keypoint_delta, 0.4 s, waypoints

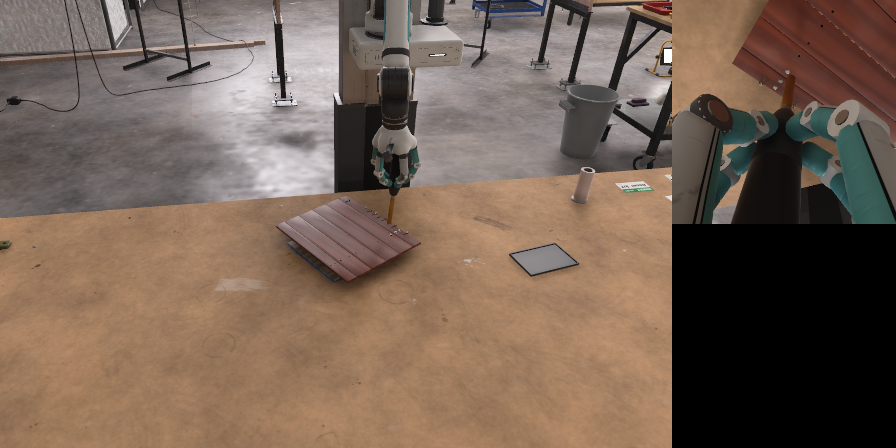R 145 655 1169, 5 100 3, -36 -1 93, 27, tips 0 -21 144, 16 -6 143, 10 16 144, -16 18 145, -24 -8 146. Base. Camera 864, 0 56 83, 100 0 0

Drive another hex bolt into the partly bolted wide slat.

R515500527489499508474500464t498518490i481512487m486481485r520473477l536510474 B500500500
